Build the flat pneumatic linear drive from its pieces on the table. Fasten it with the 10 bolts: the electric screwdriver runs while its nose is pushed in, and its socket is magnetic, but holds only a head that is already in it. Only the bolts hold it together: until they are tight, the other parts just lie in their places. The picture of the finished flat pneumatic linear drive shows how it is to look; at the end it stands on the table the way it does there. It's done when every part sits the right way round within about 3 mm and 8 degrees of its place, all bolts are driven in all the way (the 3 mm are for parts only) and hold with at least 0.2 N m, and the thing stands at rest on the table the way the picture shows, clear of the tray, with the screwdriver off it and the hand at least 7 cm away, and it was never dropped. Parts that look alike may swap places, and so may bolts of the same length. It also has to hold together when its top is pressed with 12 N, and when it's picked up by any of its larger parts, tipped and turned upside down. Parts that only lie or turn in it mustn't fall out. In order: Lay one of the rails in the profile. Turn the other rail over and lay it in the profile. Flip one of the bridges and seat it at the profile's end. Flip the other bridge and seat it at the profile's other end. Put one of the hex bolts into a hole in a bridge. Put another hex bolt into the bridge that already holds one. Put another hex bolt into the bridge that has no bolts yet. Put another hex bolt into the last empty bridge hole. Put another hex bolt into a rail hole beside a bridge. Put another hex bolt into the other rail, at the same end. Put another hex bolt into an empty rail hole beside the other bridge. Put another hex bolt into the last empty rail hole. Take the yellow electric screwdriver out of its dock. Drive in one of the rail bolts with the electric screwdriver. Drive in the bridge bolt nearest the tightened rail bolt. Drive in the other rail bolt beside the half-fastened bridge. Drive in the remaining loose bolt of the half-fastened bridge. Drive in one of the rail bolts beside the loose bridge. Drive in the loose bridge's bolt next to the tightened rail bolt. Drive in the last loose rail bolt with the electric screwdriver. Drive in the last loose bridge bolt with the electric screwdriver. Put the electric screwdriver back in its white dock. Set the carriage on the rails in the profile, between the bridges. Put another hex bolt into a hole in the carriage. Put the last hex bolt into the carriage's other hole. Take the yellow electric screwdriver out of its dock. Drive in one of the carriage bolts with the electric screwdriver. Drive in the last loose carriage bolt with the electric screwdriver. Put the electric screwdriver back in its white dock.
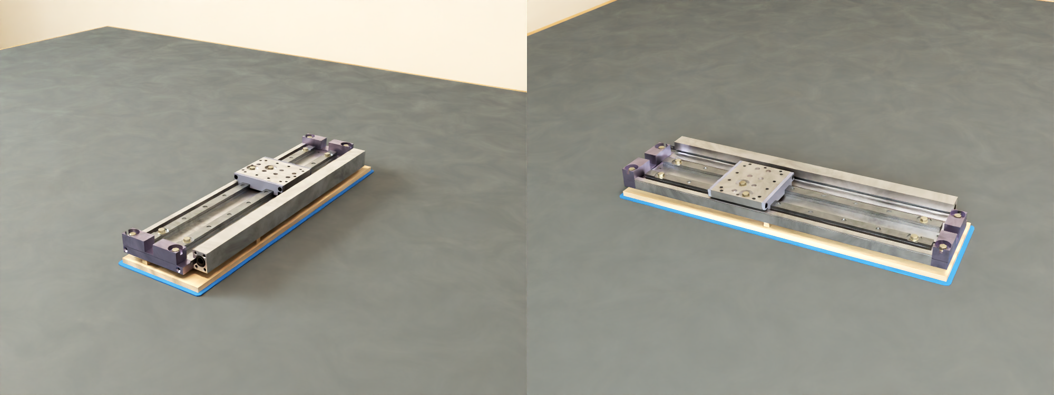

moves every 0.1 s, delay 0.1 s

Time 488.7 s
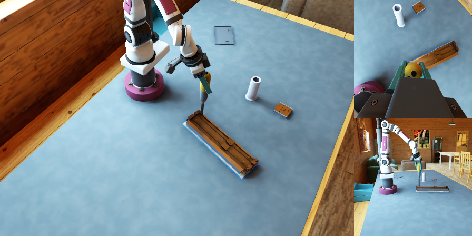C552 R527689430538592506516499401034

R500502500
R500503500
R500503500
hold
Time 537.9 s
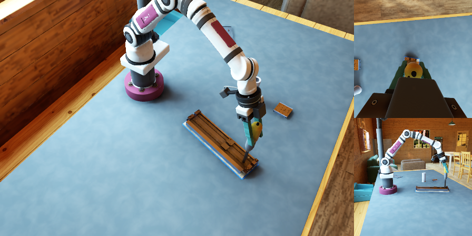C552 R562690376526592472429499429034

hold
hold
hold
R500504500
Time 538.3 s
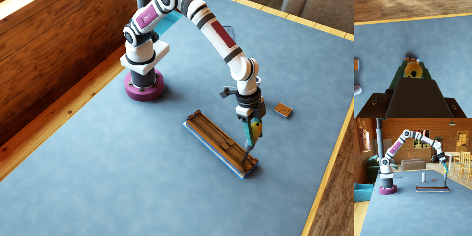C552 R562691376526592472429499429034

hold
hold
hold
hold
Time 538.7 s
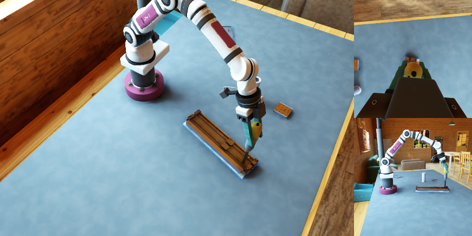C552 R562691376526592472429499429034

hold
hold
hold
hold
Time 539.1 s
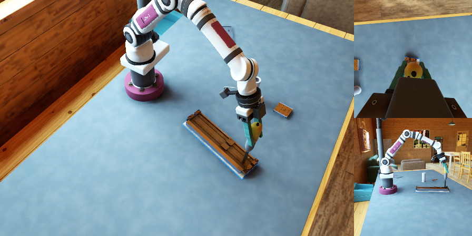C552 R562691376526592472429499429034

hold
hold
R500504500
hold
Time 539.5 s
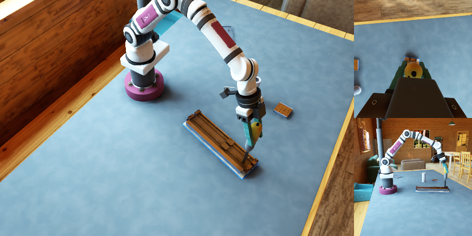C552 R562691376526592472429499429034

hold
hold
hold
R500504500
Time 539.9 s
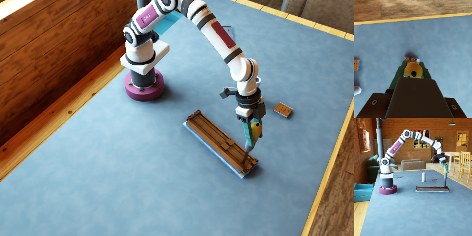C552 R562691376526592472429499429034

hold
hold
hold
hold
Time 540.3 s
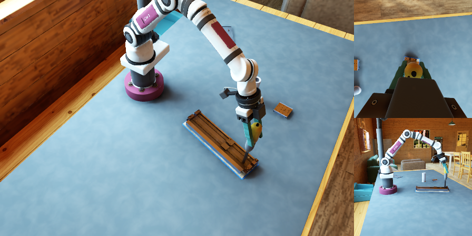C552 R562691376526592472429499429034

hold
hold
R500504500
hold
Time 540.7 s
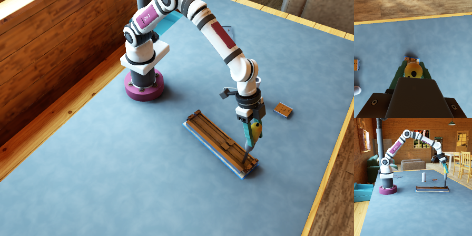C552 R562691376526592472429499429034

hold
hold
hold
hold
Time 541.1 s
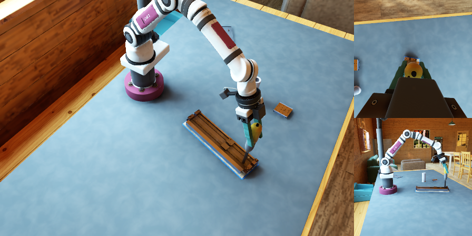C552 R562692376526592472429499429034

hold
R500504500
hold
hold
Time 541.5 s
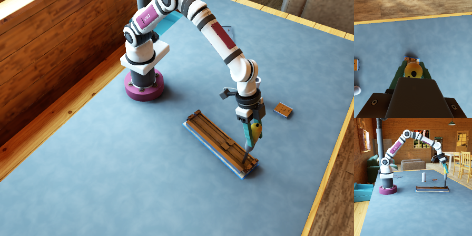C552 R562692376526592472429499429034

hold
hold
hold
R500504500
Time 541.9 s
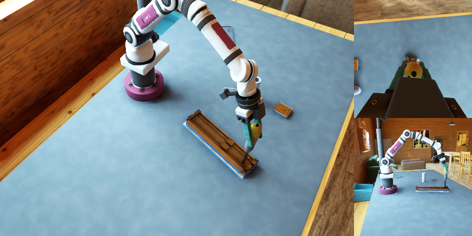C552 R562692376526592472429499429034

hold
hold
hold
hold
hold
R500504500
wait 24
R500502500
R500499500
R500495500
R500490499
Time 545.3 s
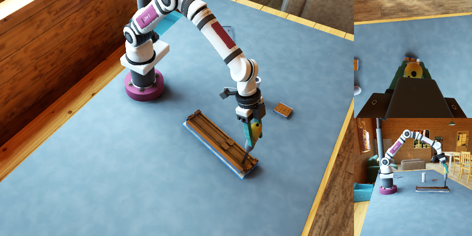C552 R562691376526592472429499429034

R502485495
R503485491
R504492487
R505498485
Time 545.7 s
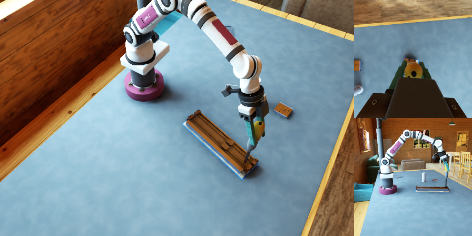C552 R563686373526592472429499429034

R504502489
R502503494
R501504498
R500504499
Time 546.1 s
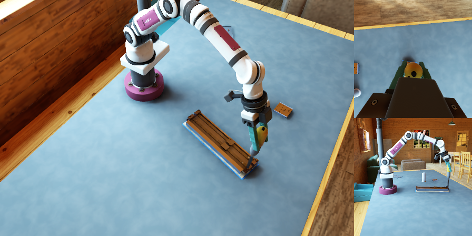C552 R564688370526592472429499429034

R500503500
R499502501
R500503501
R500503500
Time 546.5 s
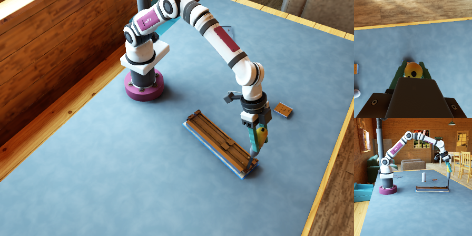C552 R564688370527592472429499429034

R500503500
R499503500
hold
R500504500
